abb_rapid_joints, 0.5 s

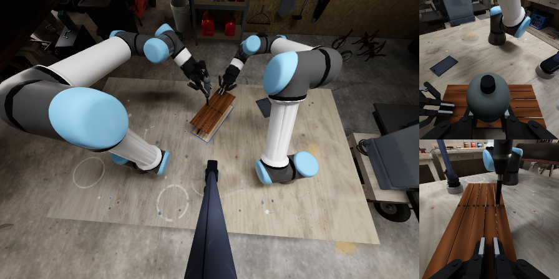R joints 13 37 78 62 54 25, 505 -33 146, -75 44 -49, 50 86 0, 10. L joints 9 -1 108 86 46 -119, 408 59 275, -36 -64 -68, -87 50 -1, 31. Camera -103 4 839, 37 3 -93, 7 -100 0
T_ROB_R: MoveAbsJ [13.0,36.7,77.5,62.3,53.6,25.0], vmax, fine, tool0;
T_ROB_R: g_MoveTo 10.0;
T_ROB_L: MoveAbsJ [9.3,-0.6,107.7,86.4,46.3,-119.1], vmax, fine, tool0;
T_ROB_L: g_MoveTo 30.9;

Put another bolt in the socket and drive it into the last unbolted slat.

T_ROB_R: MoveAbsJ [13.0,36.7,77.7,62.7,53.7,25.2], vmax, fine, tool0;
T_ROB_L: MoveAbsJ [9.3,-0.3,108.5,87.5,46.2,-119.1], vmax, fine, tool0;
T_ROB_L: g_MoveTo 10.2;
